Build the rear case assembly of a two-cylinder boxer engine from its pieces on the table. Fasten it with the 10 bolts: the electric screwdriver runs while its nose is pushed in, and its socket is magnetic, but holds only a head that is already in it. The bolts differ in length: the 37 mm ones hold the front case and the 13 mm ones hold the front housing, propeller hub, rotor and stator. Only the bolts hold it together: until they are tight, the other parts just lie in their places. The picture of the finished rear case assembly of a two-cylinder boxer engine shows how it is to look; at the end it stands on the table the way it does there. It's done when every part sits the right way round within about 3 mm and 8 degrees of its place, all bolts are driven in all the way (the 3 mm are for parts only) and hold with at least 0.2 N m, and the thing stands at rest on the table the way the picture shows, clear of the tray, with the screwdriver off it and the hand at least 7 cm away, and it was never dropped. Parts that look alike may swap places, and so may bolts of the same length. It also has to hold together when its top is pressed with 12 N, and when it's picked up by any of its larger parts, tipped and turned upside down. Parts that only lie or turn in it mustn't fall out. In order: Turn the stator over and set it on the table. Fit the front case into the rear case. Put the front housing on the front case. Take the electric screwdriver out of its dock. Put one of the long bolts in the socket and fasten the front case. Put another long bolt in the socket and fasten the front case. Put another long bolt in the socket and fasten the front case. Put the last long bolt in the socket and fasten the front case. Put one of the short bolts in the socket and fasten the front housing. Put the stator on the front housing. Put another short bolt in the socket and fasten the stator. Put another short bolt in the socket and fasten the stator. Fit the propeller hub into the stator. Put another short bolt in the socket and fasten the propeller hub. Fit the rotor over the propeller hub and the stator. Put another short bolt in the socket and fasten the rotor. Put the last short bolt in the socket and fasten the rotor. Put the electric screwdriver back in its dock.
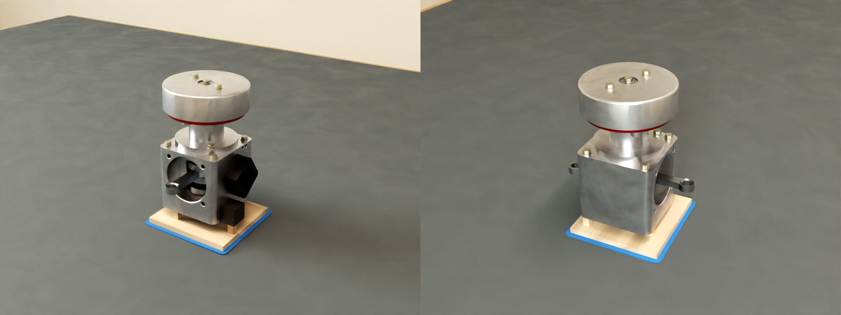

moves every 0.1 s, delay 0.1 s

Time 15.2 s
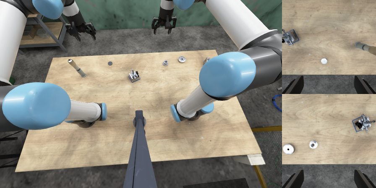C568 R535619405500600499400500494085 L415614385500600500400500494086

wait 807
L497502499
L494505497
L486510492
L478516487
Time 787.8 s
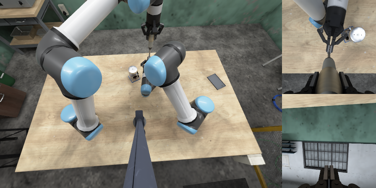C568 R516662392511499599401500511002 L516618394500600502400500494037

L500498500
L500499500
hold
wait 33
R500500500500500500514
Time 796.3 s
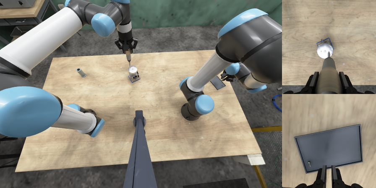C568 R681693360504600507476494597009 L478626374500600501400500494037

R517505481494503503500
R510503489496502501500
hold
R501500499
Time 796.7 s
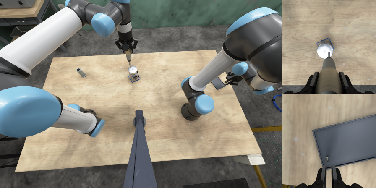C568 R687695352499600500481499598009 L478626374499600501400500494037

R500500500500500500500
hold
hold
hold
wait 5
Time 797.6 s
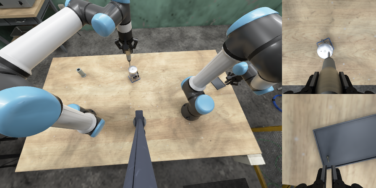C568 R687695352499600500481500598009 L478626374499600501400500494037

hold
hold
hold
hold
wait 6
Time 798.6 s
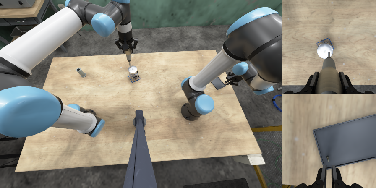C568 R687695352499600500481500598009 L478626374499600501400500494037

hold
hold
hold
hold
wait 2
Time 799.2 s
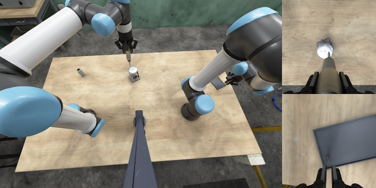C568 R687695352499600500481500598009 L478626374499600501400500494037

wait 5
L500501500
L500503500
L500503500
L500503500
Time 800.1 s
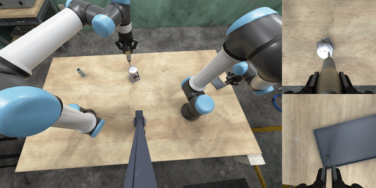C568 R687695352499600500481500598009 L478627374499600501400499494037

L500503500
L500503499
L500502500
L500501500
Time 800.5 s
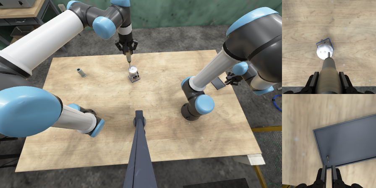C568 R687695352499600500481500598009 L478629373499600501400499494037

L500502500
L500502500
L500502500
L500503499
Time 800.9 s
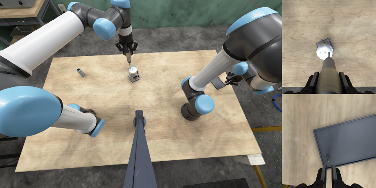C568 R687695352499600500481500598009 L478630374499600501400500494037

L500503499
L500502500
L500499500
L500499500
hold
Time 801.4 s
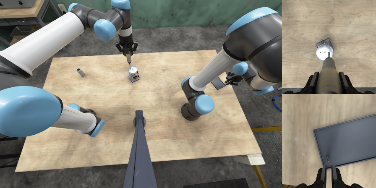C568 R687695352499600500481500598009 L478631373499600501400499494037

hold
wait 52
R498502499500498500500 L500500500
R495505498500495500505 L500502500
R491508497500492500500 L500503501
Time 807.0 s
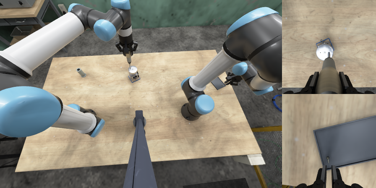C568 R687696352499600500478500598009 L478631373499600501400500494037

R489510496500491500500 L500505501
R491510496500492500500 L500506500
R495508498500495500500 L500506500
R498506500
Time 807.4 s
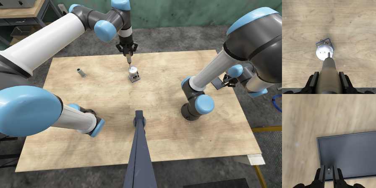C568 R683700351499600500467499594014 L478632374499600501400499494037

R499505500500500500503 L500505500
R500504500
R500503500
R500502500500500500495
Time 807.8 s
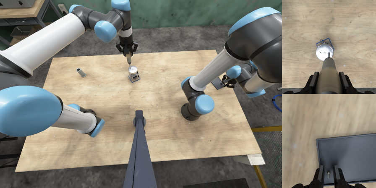C568 R683702351499600500466499594017 L478633374499600501400499494037

hold
R499502500500500500494
hold
R499502501500500500497
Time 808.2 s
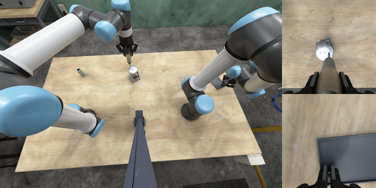C568 R683702350500600500466500594005 L478633374499600501400499494037

hold
R499504500500500501507
L500505500
R499503500
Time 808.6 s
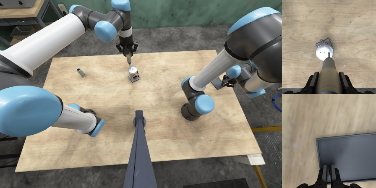C568 R683701351500600500466500594004 L478633374499600501400499494037

R497501502
R496501504
R496502504
R496502503
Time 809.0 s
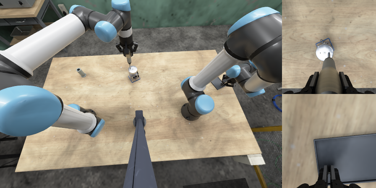C568 R682701352500600500466500594004 L478633374499600501400499494037

hold
R499502501500500500506
L500505500
hold
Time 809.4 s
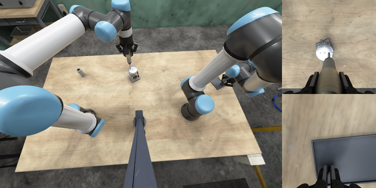C568 R681702352500600500466500594013 L478633374499600501400499494037

hold
hold
hold
R500498500
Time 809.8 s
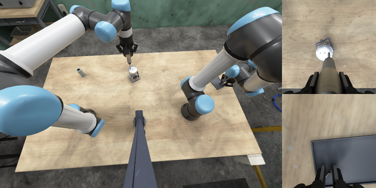C568 R681702352500600500466500594012 L478633374499600501400499494037

R501495500
R503491501500500500503
R507488503500500501503
R511487504500500500493
